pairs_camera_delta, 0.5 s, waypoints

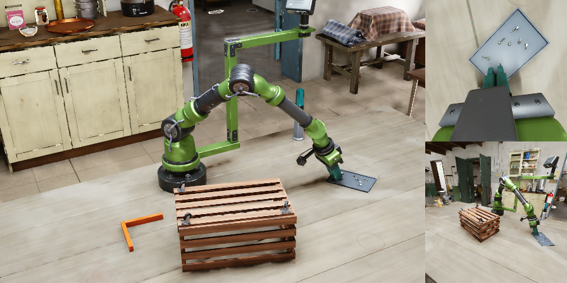R 424 116 1832, 42 71 56, 40 41 -82, 8. Camera 981, -4 -89 -46

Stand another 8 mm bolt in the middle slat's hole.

position x=+0 y=+3 z=+1 rotation rx=+0.3 ry=+0.0 rz=+0.3 grip=-8
